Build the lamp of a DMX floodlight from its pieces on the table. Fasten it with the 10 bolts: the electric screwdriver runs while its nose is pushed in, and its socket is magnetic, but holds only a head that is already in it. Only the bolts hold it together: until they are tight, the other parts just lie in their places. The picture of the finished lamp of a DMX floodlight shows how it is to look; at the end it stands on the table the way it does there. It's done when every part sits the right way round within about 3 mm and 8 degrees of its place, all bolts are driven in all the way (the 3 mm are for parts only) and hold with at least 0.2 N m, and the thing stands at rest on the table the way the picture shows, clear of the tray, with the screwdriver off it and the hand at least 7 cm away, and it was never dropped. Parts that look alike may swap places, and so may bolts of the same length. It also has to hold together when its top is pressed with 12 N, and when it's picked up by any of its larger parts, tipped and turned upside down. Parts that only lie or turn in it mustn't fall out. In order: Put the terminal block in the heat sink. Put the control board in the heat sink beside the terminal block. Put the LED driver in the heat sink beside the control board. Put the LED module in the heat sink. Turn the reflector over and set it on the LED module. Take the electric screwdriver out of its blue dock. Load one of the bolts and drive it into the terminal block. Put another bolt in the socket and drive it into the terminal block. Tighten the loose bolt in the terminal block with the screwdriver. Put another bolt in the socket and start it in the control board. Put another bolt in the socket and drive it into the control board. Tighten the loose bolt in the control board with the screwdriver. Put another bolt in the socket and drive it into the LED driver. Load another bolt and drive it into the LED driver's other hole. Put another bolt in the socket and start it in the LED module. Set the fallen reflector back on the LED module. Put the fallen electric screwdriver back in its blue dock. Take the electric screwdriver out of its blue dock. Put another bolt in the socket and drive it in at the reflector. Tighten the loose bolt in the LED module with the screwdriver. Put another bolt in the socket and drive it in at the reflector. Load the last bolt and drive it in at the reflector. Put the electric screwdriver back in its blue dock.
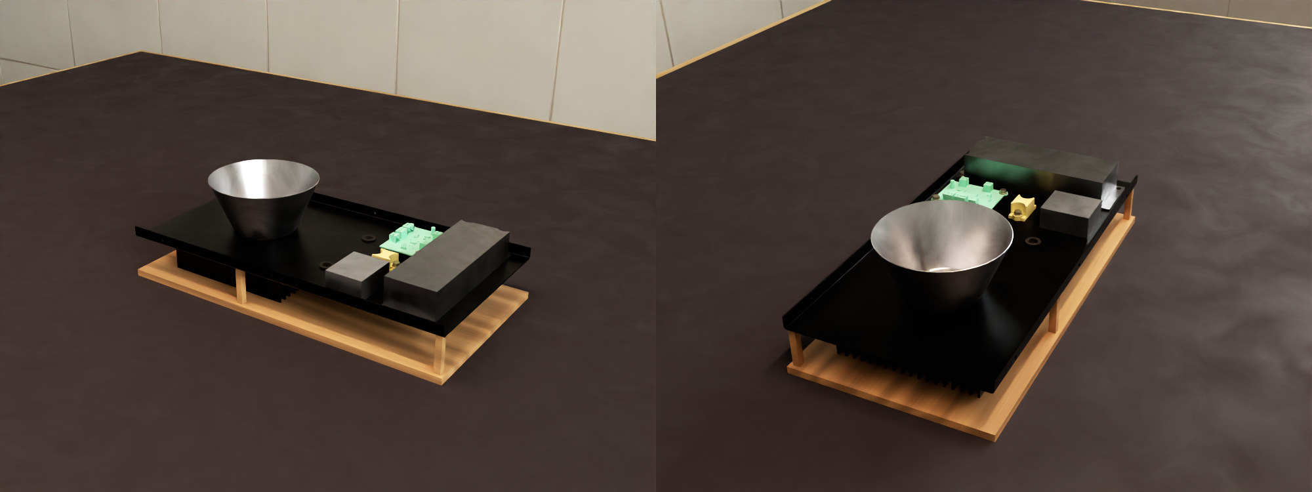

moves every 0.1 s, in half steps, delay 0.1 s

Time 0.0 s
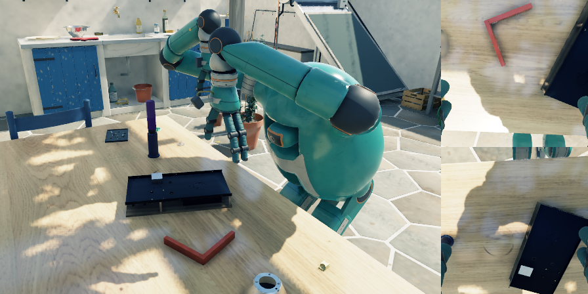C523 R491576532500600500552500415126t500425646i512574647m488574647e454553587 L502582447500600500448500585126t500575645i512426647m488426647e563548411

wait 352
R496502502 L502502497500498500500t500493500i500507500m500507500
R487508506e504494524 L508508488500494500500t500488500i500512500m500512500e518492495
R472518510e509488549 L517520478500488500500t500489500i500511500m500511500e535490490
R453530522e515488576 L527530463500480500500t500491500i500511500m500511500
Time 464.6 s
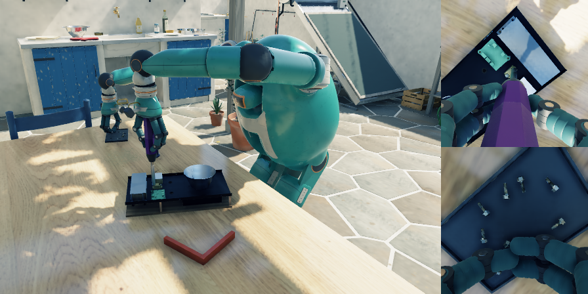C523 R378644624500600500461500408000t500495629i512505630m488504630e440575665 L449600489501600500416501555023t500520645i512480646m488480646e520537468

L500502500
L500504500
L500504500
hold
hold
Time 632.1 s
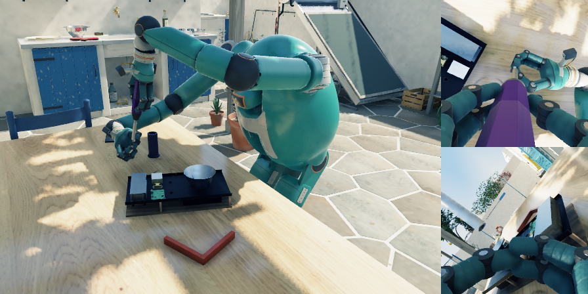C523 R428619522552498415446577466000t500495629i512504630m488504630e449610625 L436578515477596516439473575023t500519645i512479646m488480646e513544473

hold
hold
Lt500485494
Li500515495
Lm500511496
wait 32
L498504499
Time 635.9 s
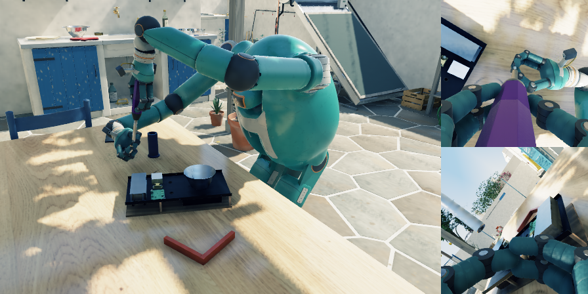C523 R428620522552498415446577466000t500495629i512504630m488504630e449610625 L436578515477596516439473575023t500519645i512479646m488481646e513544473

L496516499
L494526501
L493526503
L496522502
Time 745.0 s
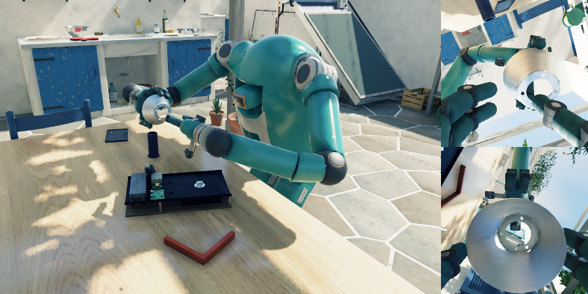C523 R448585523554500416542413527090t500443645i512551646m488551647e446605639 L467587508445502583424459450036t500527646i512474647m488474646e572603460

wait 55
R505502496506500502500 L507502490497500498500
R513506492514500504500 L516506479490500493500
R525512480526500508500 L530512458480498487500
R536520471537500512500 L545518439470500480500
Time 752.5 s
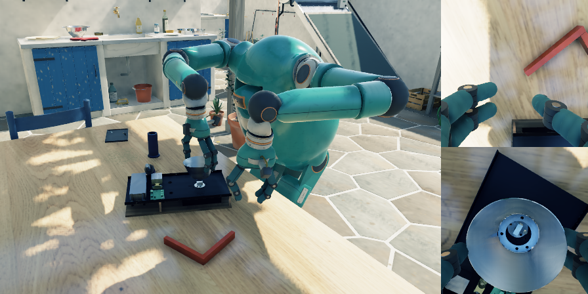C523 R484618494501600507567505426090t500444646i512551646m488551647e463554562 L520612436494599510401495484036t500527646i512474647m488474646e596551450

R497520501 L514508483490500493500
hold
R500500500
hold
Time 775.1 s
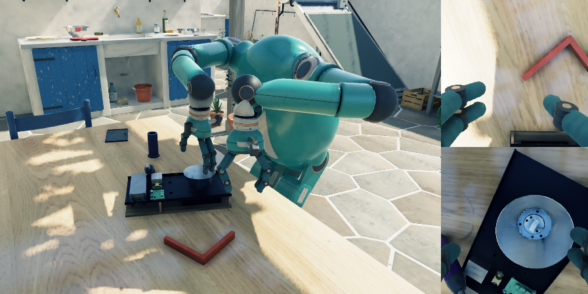C523 R480614498491598517565519426107t500437646i512562647m488561647e468551558 L514607443501599490401499484059t500538646i512463647m488463646e589554448

R419496573497500498500t500505500i500488500m500488500 L429498583487500498500e403520494
R418500575497500498500t500504500i500488500m500488500 L434500583487500498500e400498499
R420504575t500505500i500490499m500495500 L435504584486500496500e394488505
R419496573497500498500t500507500i500495500m500495499 L431496584485500497500e388476515
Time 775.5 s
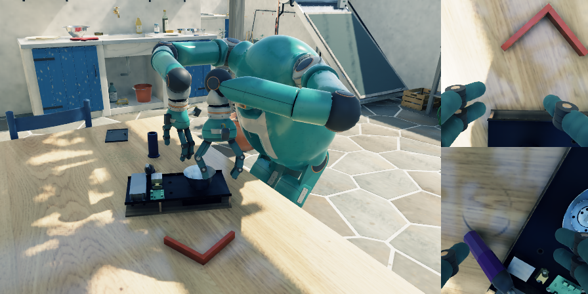C523 R463613513492599514565516426086t500445646i512548647m488547646e449549574 L499607461503598479401500484059t500539646i512463647m488463646e569560446

R418500575t500509500i500497499m500496499 L431500584487500498500e385472526
R418502578497500498500t500503499i500497499m500499500 L430502581487500498500e387466534
R423502578t500506500i500492499m500493500 L432500582487500498500e385458544
R426502581497502498500t500515499i500486498m500485498 L432500582487500498500e387452555
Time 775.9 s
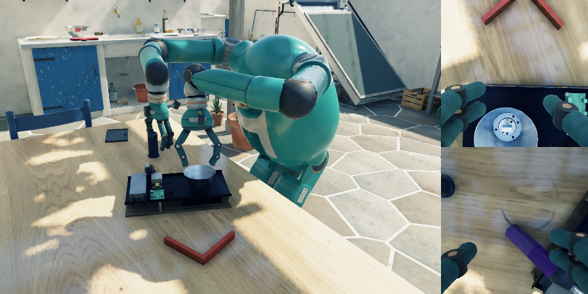C523 R448613527494599512565513425074t500452646i512543646m488544646e437548593 L485607476505595470401500484059t500539646i512463647m488463646e544554451

R426498583t500522498i500483498m500481497 L432500582487500498500e392448570
R430496586497500498500t500516498i500490499m500489498 L432500582487500498500e399444582
R433498588t500491499i500511501m500511501 L433500581487500498500e404450592
R438504591498500499500 L436504580485500497500e411470597
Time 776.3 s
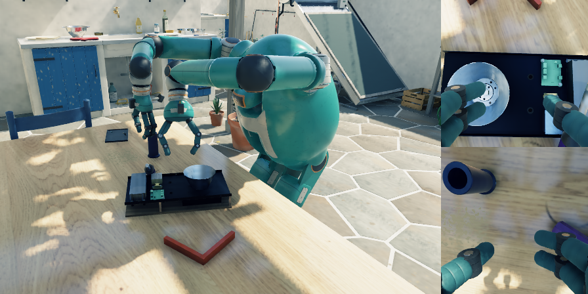C523 R432612544495599509565510425040t500471644i512528644m488528644e431547613 L470606493506591460401500484059t500539646i512463647m488463646e521543466

R438498591497500498500i500513501m500513501 L435500582487500498500e419476605
R442498593497500498500t500495500 L434500583487500498500e428484613
R445498595497500498500 L431498584486500500500e436486623
R447502599 L432504582485502497500
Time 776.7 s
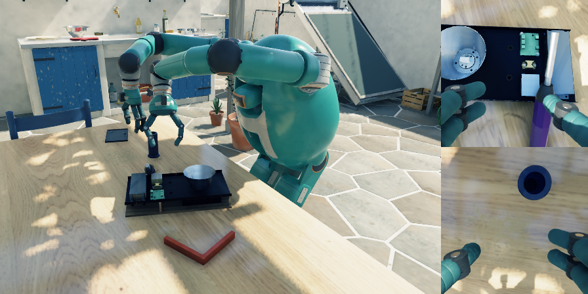C523 R417612566497600507565507425069t500456644i512542645m488542645e430546634 L454607512509586449401500483059t500539646i512463647m488463646e503537488

R448500598498500499500 L435514577485502497500
R449498596496500499500 L447540563484500499500
R453502598497500498500e527486575 L461568541486500500500
R453502601497500498500 L478580507490502501500
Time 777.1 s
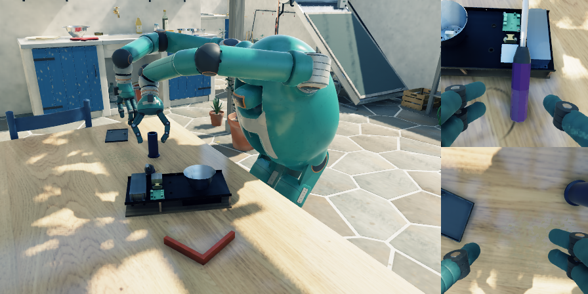C523 R406613587498600504565504424069t500456644i512543645m488542645e433546652 L442613527511579440401500483059t500539646i512463647m488463646e492543515

R455498602 L493574478494502501500
R457500603498500499500 L502556471497500501500
R456500600496500499500 L503532478
R459500595 L500512488
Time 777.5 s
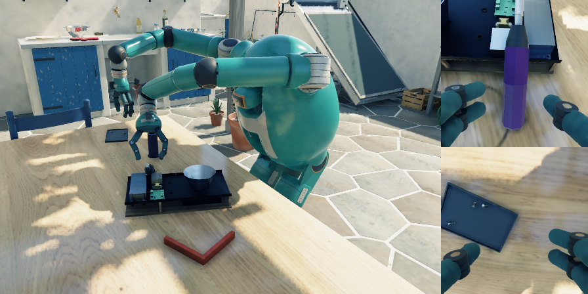C523 R397613606499600502566502425069t500456644i512543645m488542645e440543666 L440625524511577437401500484059t500539646i512463647m488463646e491554521

R463500586498500499500
R474500562
R483500537
R492500516500500500500
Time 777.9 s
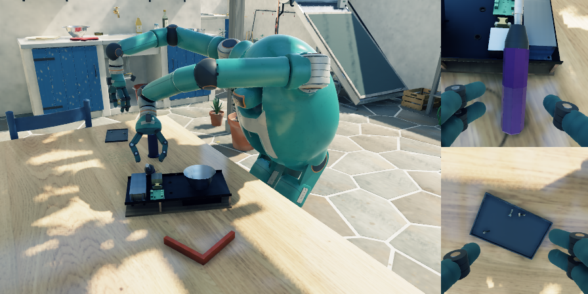C523 R389613625500600500566500425069t500456644i512543645m488542645e444542673 L440627523510577437401500484059t500539646i512463647m488463646e491555520

hold
hold
hold
hold
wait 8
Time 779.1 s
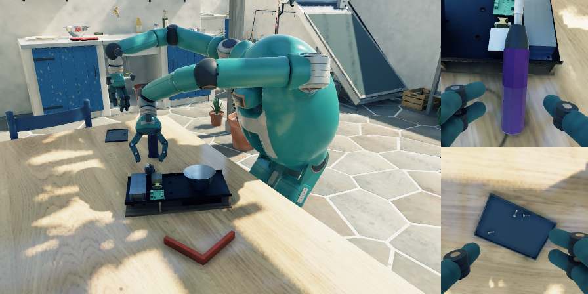C523 R388613626500600500566500425069t500456644i512543645m488542645e445542674 L440627523510577437401500484059t500539646i512463647m488463646e491555520

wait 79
L501506496
L502516489
L503526481
L504532476
L503530478
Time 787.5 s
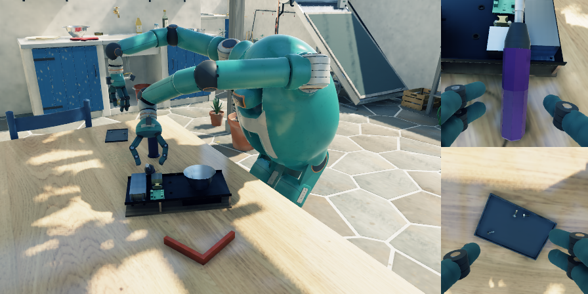C523 R388613626500600500566500425069t500456644i512543645m488542645e445542674 L441630521510577437401500483059t500539646i512463647m488463646e491556518

L502524482
L500514488
hold
L501500498
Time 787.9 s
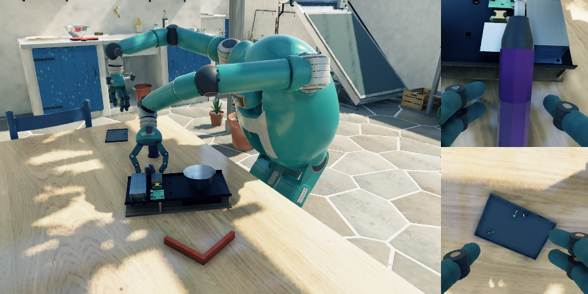C523 R388613626500600500566500425069t500456644i512543645m488542645e445542674 L441635517510577437401500484059t500539646i512463647m488463646e492559516

Lt500495500i500505500m500505500
Lt500488500i500512500m500512500
Lt500488500i500512500m500512500
Lt500488500i500512500m500512500
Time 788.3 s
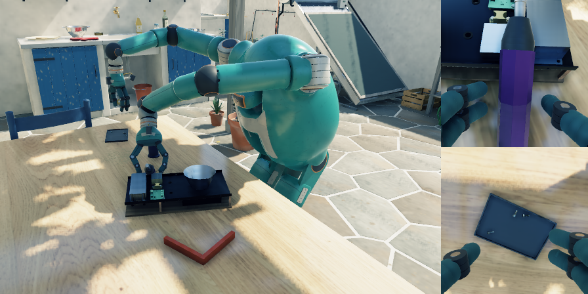C523 R388613626500600500566500425069t500456644i512543645m488542645e445542674 L441635517510577437401500484055t500536646i512465647m488465647e492559516

Lt500489500i500512500m500512500
Lt500492498i500506499m500505499
Lt500483494i500513496m500512496
Lt500474488i500520492m500519493
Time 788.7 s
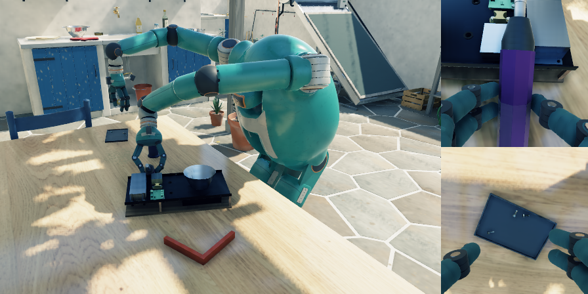C523 R388613626500600500566500425069t500456644i512543645m488542645e445542674 L441635517510577437401500484029t500523646i512477647m488478647e492559516

Lm500519493
Lt500474489i500522492m500521493
Lt500475489
Lt500475488m500521492
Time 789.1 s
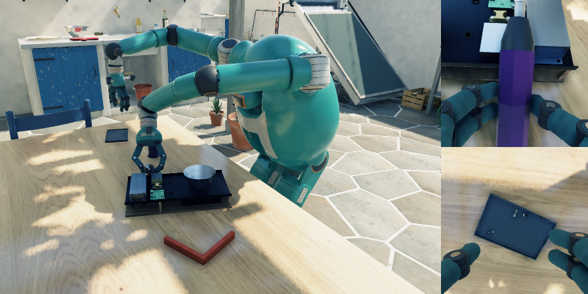C523 R388613626500600500566500425069t500456644i512543645m488542645e445542674 L441635517510577437401500484025t500521645i512478647m488479646e492559516

hold
Lt500475489
hold
hold
hold
hold
hold
hold
hold
Li500522491
hold
hold
hold
hold
hold
hold
Li500523491
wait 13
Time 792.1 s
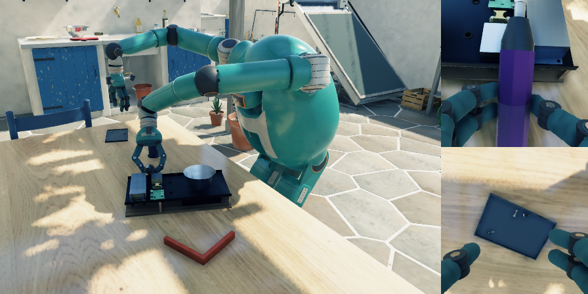C523 R388613626500600500566500425069t500456644i512543645m488542645e445542674 L441635517510577437401500484025t500521645i512478647m488479646e492559516

hold
hold
hold
hold
Lt500476490
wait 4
L500492500i500522491
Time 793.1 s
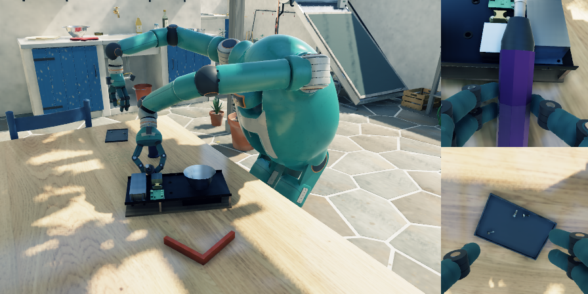C523 R388613626500600500566500425069t500456644i512543645m488542645e445542674 L441635517510577437401500484025t500521645i512478646m488479646e492559516

L500480500
L500460500
L502442501
L502424501
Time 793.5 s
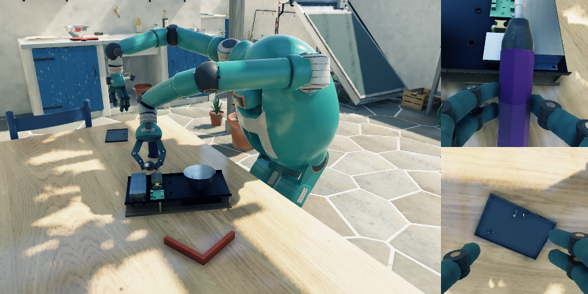C523 R388613626500600500566500425069t500456644i512543645m488542645e445542674 L441630517510577437401500484025t500521645i512478647m488479646e492556515

L502406501
L501396503503500499500
L498392506507500500500
L498394511519500500500
